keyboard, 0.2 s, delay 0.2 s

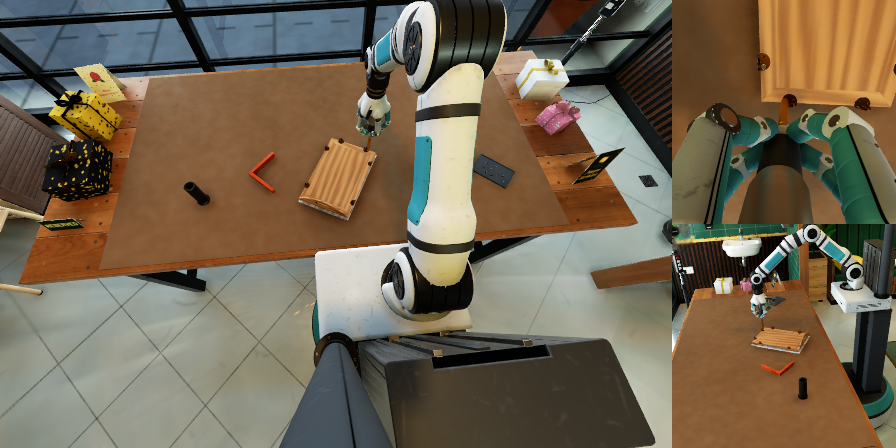R 128 698 659, 3 100 -2, -26 3 97, 20, tips 0 -22 144, 17 -7 141, 10 12 140, -11 13 142, -19 -7 143. Base. Camera 836, 0 93 38, 100 0 0

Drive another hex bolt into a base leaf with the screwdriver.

> x15
